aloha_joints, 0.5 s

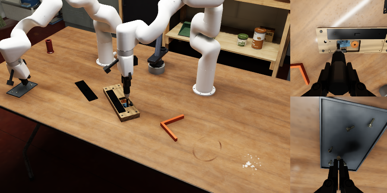R joints 3 36 -31 104 10 58 -43, 521 -565 47, -25 -5 -97, 21 -98 0, 2. L joints 27 0 10 124 0 55 0, 424 49 185, 1 -1 -100, -62 -79 0, 30. Camera 1548 773 1049, -71 -39 -58, -48 88 0
[0.480, 0.006, 0.177, 2.166, 0.004, 0.956, -0.007, 0.33, 0.052, 0.622, -0.534, 1.808, 0.172, 1.007, -0.749, 0.02]

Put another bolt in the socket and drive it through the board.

[0.480, 0.014, 0.177, 2.172, 0.004, 0.953, -0.008, 0.00, 0.052, 0.622, -0.534, 1.808, 0.172, 1.007, -0.749, 0.00]
